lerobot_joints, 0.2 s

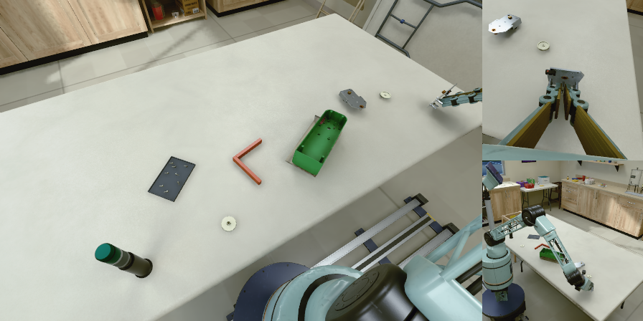R joints 51 52 85 50 57 -126, 754 -560 66, 49 42 -76, 65 -76 1, 6. Torso joints 7. Base. Head 2 57. Camera 50 213 664, 55 2 -84, 4 -100 0
{"j1.pos": 51.2, "j2.pos": 52.3, "j3.pos": 84.7, "j4.pos": 50.2, "j5.pos": 57.4, "j6.pos": -125.9, "grip.pos": 4, "t1.pos": 6.9, "forward.pos": 0.0, "left.pos": 0.0, "turn_left.pos": 0.0, "pan.pos": 2.5, "tilt.pos": 56.6}

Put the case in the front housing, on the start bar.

{"j1.pos": 47.5, "j2.pos": 49.7, "j3.pos": 84.0, "j4.pos": 37.6, "j5.pos": 52.3, "j6.pos": -113.7, "grip.pos": 0, "t1.pos": 7.0, "forward.pos": 0.0, "left.pos": 0.0, "turn_left.pos": 0.0, "pan.pos": 2.5, "tilt.pos": 56.6}
